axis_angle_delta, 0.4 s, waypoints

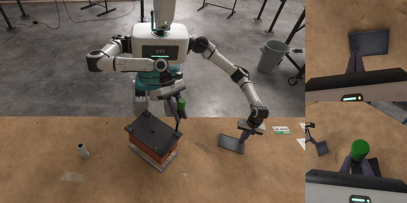R 540 86 1083, 54 37 -75, 56 -83 0, 30. L 472 498 784, 1 -1 -100, -35 -94 1, 2. Base. Camera 1087 -64 1767, -69 2 -72, 1 100 2

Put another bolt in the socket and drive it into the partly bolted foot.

right position: 0.0 0.0 -0.8; rotation: -0.07 0.00 1.00 0.5; gripper: 0.0
left position: -1.2 -6.1 3.8; rotation: -0.76 -0.14 -0.63 16.1; gripper: 0.0
base: 0.0 0.0 0.0
